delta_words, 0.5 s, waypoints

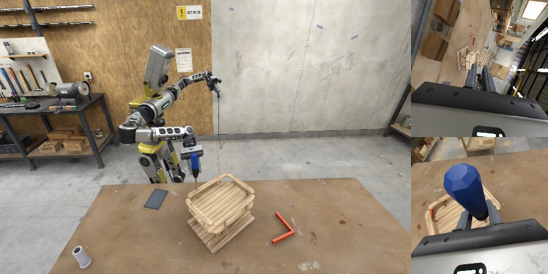R -71 619 727, 21 60 -77, -97 0 -26, 32. L 78 454 1423, 37 42 -83, 17 -91 -39, 13. Base. Camera 944, -2 51 86, 100 4 0

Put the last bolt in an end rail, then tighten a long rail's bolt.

R left 1 down 4 near 1 ccw 1 close 10 L near 1 tipaway 0 B500500500
